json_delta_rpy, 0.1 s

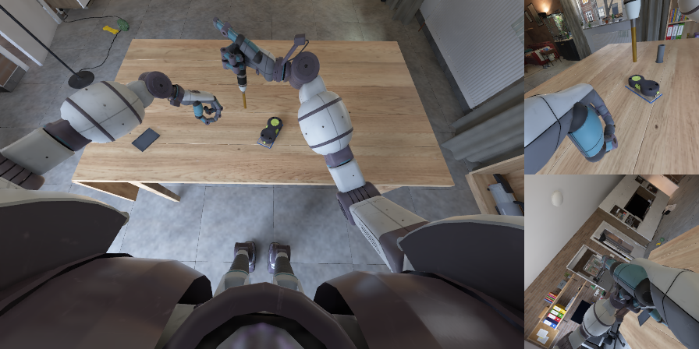R 557 155 1159, -57 82 4, 82 57 0, 0, tips 85 116 98, 32 46 78, 7 44 72. L 605 242 861, -22 -23 -95, -76 65 2, 0, tips 24 -49 133, 28 -65 135, 9 -55 83. Base. Camera 111 3 1502, 36 2 -93, 6 -100 0

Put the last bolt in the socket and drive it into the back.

{"left": {"position": {"x": 0.1, "y": -7.8, "z": 2.2}, "rotation": {"roll": -2.7, "pitch": 2.8, "yaw": 0.0}}}
